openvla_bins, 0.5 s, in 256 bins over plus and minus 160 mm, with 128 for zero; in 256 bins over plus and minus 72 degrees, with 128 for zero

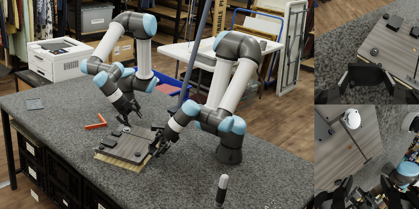R -115 79 1747, 57 74 35, 67 -67 33, 63. L -9 211 1627, -59 71 38, -13 -55 83, 74. Camera 1032, 9 -89 -44

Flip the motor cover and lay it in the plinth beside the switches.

69 94 108 157 174 92 206 79 65 154 123 115 168 191
